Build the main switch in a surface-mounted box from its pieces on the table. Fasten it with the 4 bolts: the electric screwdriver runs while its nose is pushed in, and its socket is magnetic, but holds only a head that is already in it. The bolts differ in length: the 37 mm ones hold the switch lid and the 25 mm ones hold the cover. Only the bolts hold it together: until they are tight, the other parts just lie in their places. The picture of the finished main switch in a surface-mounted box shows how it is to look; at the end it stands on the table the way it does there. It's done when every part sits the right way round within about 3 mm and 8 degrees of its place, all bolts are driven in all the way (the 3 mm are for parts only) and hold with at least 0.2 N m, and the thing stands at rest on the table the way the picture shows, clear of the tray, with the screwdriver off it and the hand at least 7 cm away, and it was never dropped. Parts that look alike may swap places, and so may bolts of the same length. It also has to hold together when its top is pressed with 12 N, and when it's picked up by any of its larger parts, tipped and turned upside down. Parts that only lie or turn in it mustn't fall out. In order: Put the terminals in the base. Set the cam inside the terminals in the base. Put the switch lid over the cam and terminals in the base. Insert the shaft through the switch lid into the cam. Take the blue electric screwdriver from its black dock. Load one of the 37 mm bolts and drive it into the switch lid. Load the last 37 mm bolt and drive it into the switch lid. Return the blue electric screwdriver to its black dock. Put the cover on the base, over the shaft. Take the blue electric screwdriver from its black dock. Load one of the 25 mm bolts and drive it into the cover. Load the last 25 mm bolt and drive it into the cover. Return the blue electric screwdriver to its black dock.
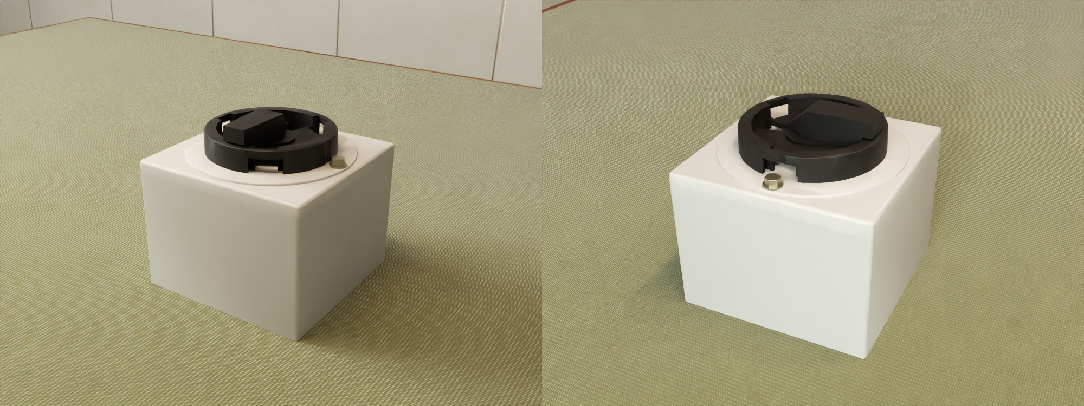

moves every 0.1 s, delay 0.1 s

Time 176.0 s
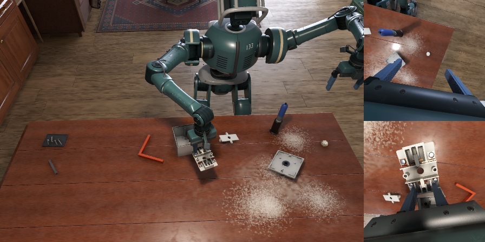C550 R523734411498600497407497463038e475675469 L675690459501600499600500504110e690648532

B503513500
B503511500
B502509500
B502506500
B501503500
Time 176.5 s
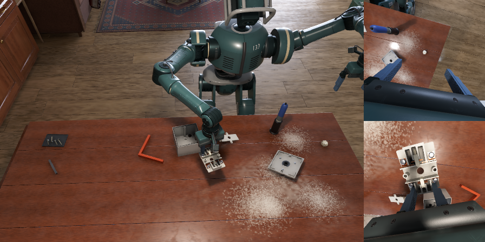C550 R530734410498600497407497463038e483675468 L682690458501600499600499504110e697648531

hold
hold
hold
hold
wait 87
R499500501500499500500
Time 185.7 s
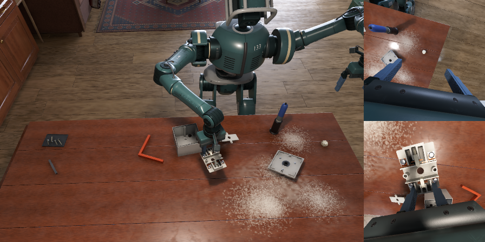C550 R531734410498600497407497463038e483675468 L683690457501600499600499504110e698648531

R497501503500497500500
R494502507500493500500
R489503512500486500500
R485504517500480500500
R480506522500475500500
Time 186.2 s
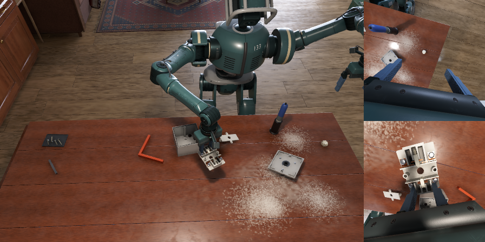C550 R527736414498600496414497448038e480675470 L683690457501600499600499504110e698648531

R477508525500472500500
R477508526500471500500
R476508526500470500500
R477507526501470500500
R477508526501471500500
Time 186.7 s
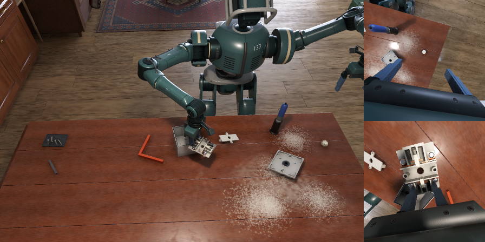C550 R514740427500600496454497411038e465679481 L683690457501600499600500504110e698648531

R476508526500471500500e478504526
R476507526500470500500
R477508526500471500500
R479510523501474501500
R485514516501481501500
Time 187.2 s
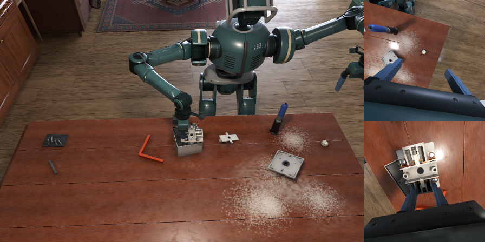C550 R501745441501600497508497400038e452682496 L683690457501600499600499504110e698648531

R491518509500488500500
R496520504
R499522501
R500523500501500500500
R500523500
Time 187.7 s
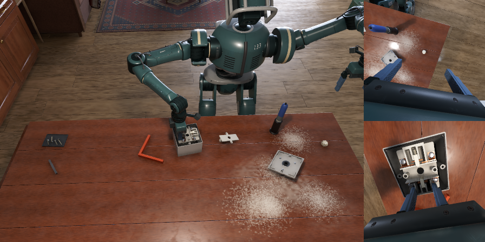C550 R498756445501600498523498403038e449686500 L683690457501600499600499504110e698648531

R501522500
R501520500
R500516500
R500511500
R500505501
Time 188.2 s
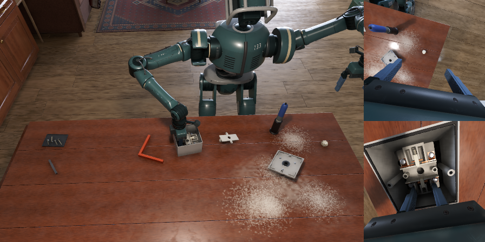C550 R498766445501600499524498403038e450689498 L683690457501600499600499504110e698648531

hold
hold
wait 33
R500501499
R499503499499500499500
R499504500
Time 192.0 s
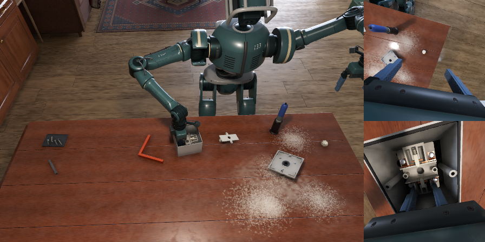C550 R498768445501600498523498403038e450690498 L683690457501600499600499504110e698648531

R499505500500500499500
R500504499
R500504500
hold
hold
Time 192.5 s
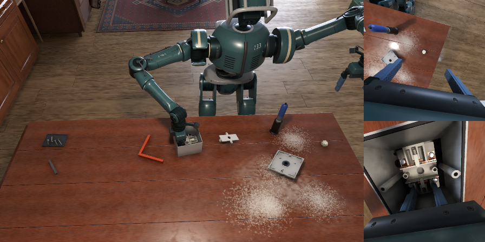C550 R497770445502600498523497403038e450691498 L683690457501600499600499504110e698648531

hold
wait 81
R500500500500500500515
R500500500500500500512
hold
hold
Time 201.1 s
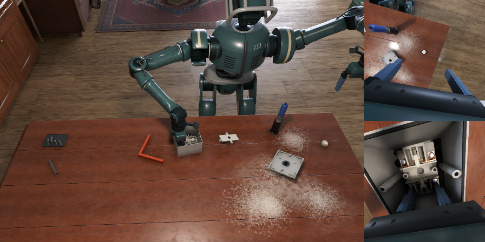C550 R497770445502600498523497403050e450691498 L683690457501600499600499504110e698648531

R500498500
R500493500
R500485500
R500475500
R500467500
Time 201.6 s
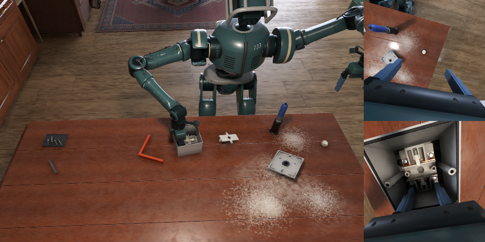C550 R497765445502600498523497403050e450690499 L683690457501600499600499504110e698648531

R500464500
R500469500
R500478500
R500487500
R500495500
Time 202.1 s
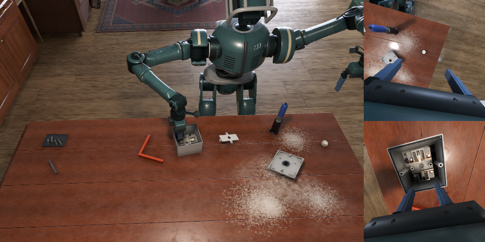C550 R497750445502600498523497403050e449686502 L683690457501600499600499504110e698648531

hold
hold
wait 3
L500501499500499500500
L501504497499498501500
L502507495498496501500
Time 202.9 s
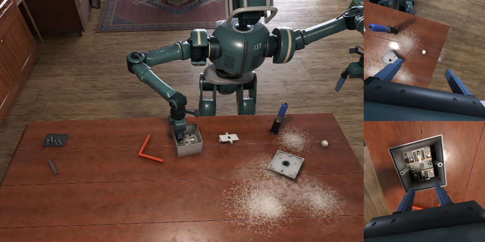C550 R497749445502600498523497403050e449686502 L683690457501600499600500505110e698648531

L503509494497494501500
L504511493496493502500e502503502
L504514490495491503500
L505517489495489503500
L506520488494488503500e504507502
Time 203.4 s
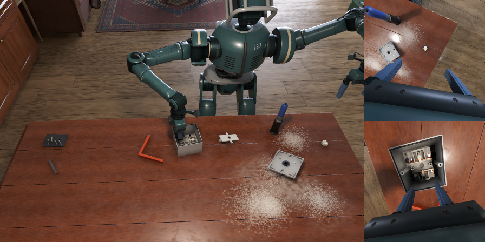C550 R497749445502600498523497403050e449686502 L685696453497600491598504519110e700650531

L506522486493487504500
L506523485493486505500e505508503
L507525485492484506500
L507527485492483507500e506511504
L507529485492482508500
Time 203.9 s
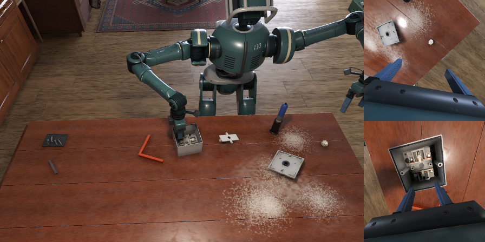C550 R497749445502600498523497403050e449686502 L689709445492597477588517544110e702655533

L506531484491481508500e506512504
L505532485490481510500e506512504
L504532486490480511500
L502533488491479513500e506517505
L501533489490481514500e505516505
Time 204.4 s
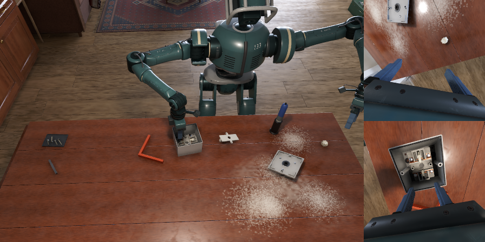C550 R497749445502600498523497403050e449686502 L692727438487589457561541567110e706662535

L502528489487487509500
L504520488481501498500
L502507486476517484500e506518512
L495496486473527473500e504516511
L486490487472531468500e503515509
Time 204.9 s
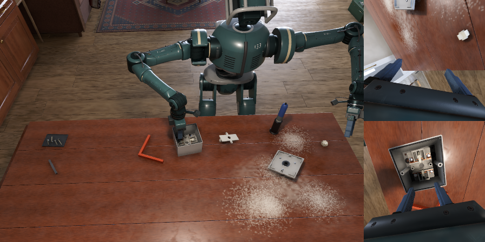C550 R497749445502600498523497403050e449686502 L693737431487570430566559547110e709672539

L478485487471533465500e503516507
L478478486471530465500e502515504
Re500498500 L482472485470526466500
L485469485470524467500
L484468488470523467500
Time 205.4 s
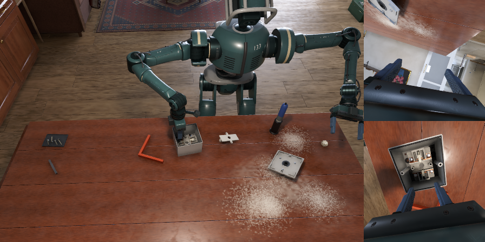C550 R497749445502600498523497403050e449686502 L682724423476535410597506477110e710681542

L480472493470522466500
L476475497470522466500
L472480502471523466500
L469488508472523466500
L467494512472523466500
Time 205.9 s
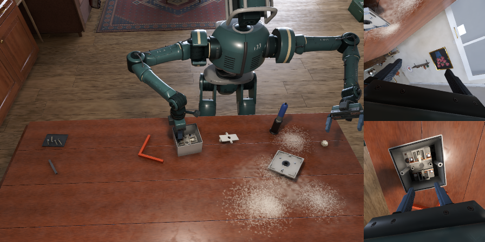C550 R497749445502600498523497403050e449685502 L668711422450509414559430459110e711687540

L468500515473524467500
L469508518474525467500e500511492
Re500500500 L473515520475525468500
L476521521477525468500e499507491
Re499503501 L481527522478525468500
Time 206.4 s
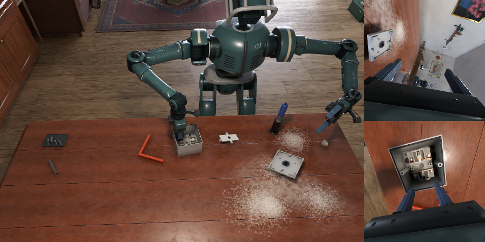C550 R497749445502600498523498403050e449684501 L651716432421514441488401493110e711694537

L487528521479525469500e499504491
L493534520481525470500
L499532517483524471500
L505536516485524472500
L510534514487524472500e499503489
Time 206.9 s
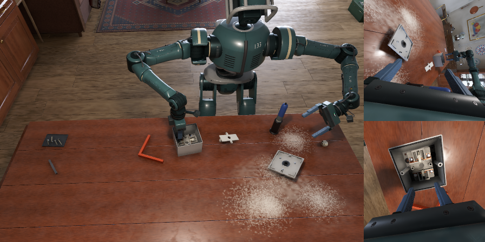C550 R497749445502600498523497403050e449685501 L647733443417547470444429543110e710697532

L515532511489523473500
L520528509490522474500
L522527507492521476500
L524524505493519477500
L526520503495518478500
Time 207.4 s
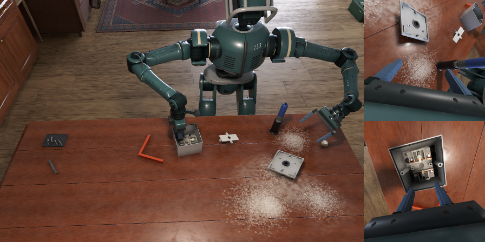C550 R497749445502600498523497403050e449686502 L657750448440579489446470578110e709699526

L527516502496516479500e498499491
L527513500497515480500
L526509499498513481500
L526507499499512483500
L523504499499511485500
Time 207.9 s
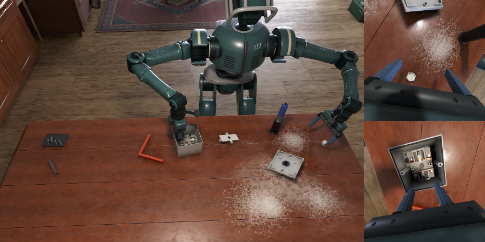C550 R497749445502600498523497403050e449686502 L673757448472596497464492593110e708699522

L521502498500509486500
L519501498500507488500
L516501498500506490500
L513500498500505492500
L510499498501504493500
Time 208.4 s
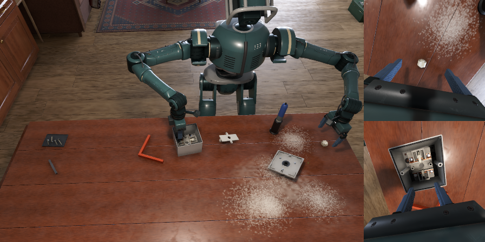C550 R497749445502600498523497403050e449686502 L683758447494600500478499597110e707700520

L508499499501503495500
L505499500500502497500
hold
L501500500
hold
hold
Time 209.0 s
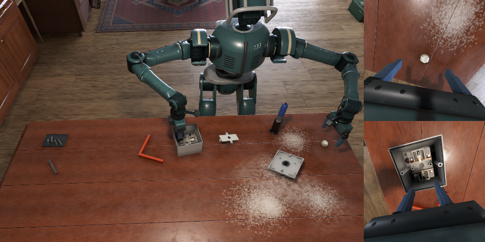C550 R497749445502600498523497403050e449686502 L687758447501600500481500598110e707700519

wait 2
L500500500500500500490
L500503500
L500506500500500500482
L500508500
L500508500500500500485
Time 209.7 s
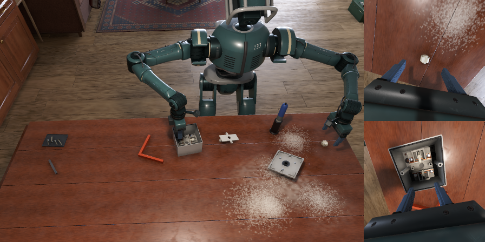C550 R497749445502600498523497403050e449686502 L687759447501600500481500598087e707700518

L499508500
L499508500500500500485
L500508500
L500509500500500500484
L500509500
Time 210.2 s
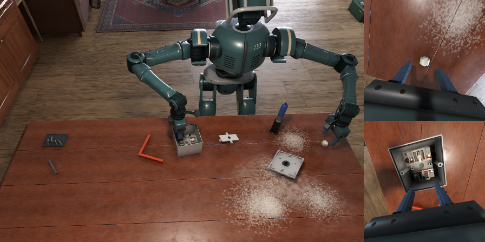C550 R497749445502600498523497403050e449686502 L686764447501600501481500598059e707701518

L500508500500500500487
L500507500
L500506501
L500504501
L500501500
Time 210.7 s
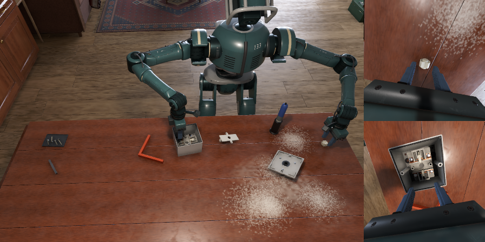C550 R497749445502600498523497403050e449686502 L686768447501600501481500598042e706702518

hold
hold
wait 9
L500502500
L500505500e500498498
L499509500
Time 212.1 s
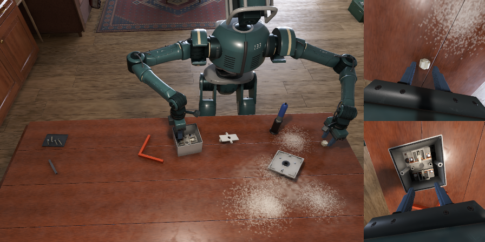C550 R497749445502600498523497403050e449686502 L686768447501600501481500598042e706703518

L500511499
L500513500
L500511500
L500507500
hold
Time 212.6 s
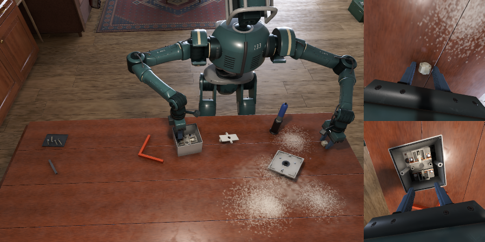C550 R497749445502600498523497403050e449686502 L686774447501600501481500598042e706704517

hold
L500500500500500500460
L500500500500500500460
L500500500500500500463
hold
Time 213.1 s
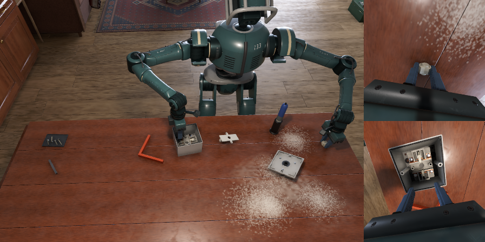C550 R497749445502600498523497403050e449686502 L686775447501600501481500598028e706704517

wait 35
L500499500
L500494500
L499488500
L497479499500498500500
L494472498499493502500
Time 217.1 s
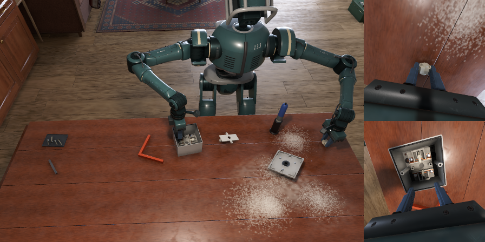C550 R497749445502600498523497403050e449686502 L686771447501600501481500598027e706703517

L486474497499484504500
R501500500 L477480495499477506500
R505499499499498498500 L472485492499473508500
R512497498499494497503 L470487492499470509500
R522494497498489494500 L470487492499469509500
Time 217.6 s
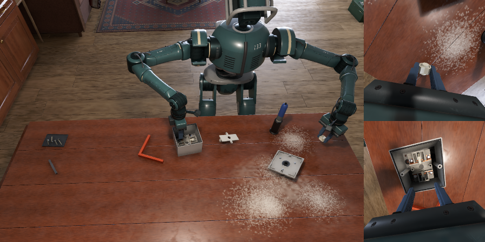C550 R499749445504600497525496403050e449686502 L675759444491600497446498584027e706701516

R533491495496485491495e505495490 L469488492500469510500
R542489493495482490500 L470488493502470511500e498500494
R548488492494479489492e510497483 L471488493503471511500
R550486492492478488500 L472488492503471511500
R551483491490477488500 L471486492504470511500
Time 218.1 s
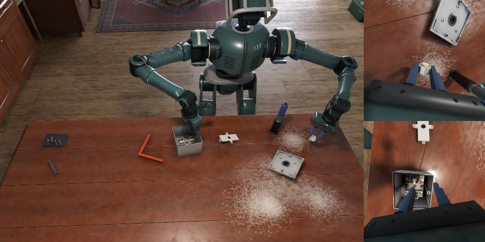C550 R520743441523597493554482418045e452685495 L658752440476596489410482540027e705702513

R550486492490478488500 L471488494505471512500
R550486491489478488496 L471488493506471513500
R549486492487479489500e514500482 L471487493507472513500
R550486492486480489500 L471487493507472513500
R550485491485480489500 L470487492508472513500
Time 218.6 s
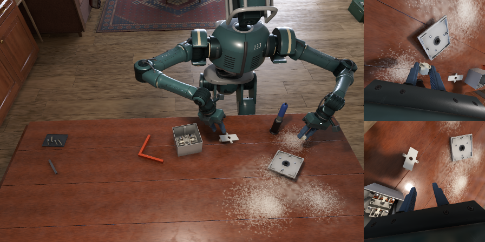C550 R549735437547587489575453453041e460685485 L641745436461590482410459486027e703703509

R550485491484481490497 L470488492509473514500
R549485491483482490507e520503481 L471487492510474515500
R550484491482482490500 L472487493511474515500
R550484492481483491500 L471487493511474515500
R550485492481484491497 L470487493512474515500
